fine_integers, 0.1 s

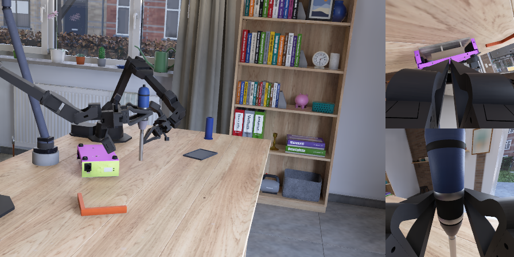R 499 -267 1057, 91 41 8, 42 -91 0, 34. L 353 136 858, -54 -66 -53, 59 -74 33, 2. Camera 897 -1465 1298, -21 95 -22, 97 23 7
49888,-26746,105721,-18954,-4113,-20564,3376,35313,13565,85845,22611,5639,-10365,172

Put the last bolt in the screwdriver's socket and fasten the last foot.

49907,-26743,105703,-18953,-4114,-20551,2946,32989,10535,88049,20696,6888,-12456,50
